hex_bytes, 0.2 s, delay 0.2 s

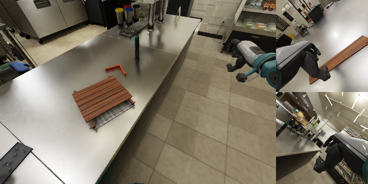R 379 275 438, 0 77 64, 1 -64 77, 30, tips 16 16 107, 16 78 108, 6 43 74. L -734 539 -16, -6 100 3, 52 0 85, 30, tips 16 -16 107, 16 -78 108, 6 -43 74. Base. Head 0 48. Camera 591, 0 74 67, 100 0 0

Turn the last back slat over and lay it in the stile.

800800800800800800B0780080080080080080080080080082F7FF7F87FA7E37FBAED800800800800800800800800800800800800800800
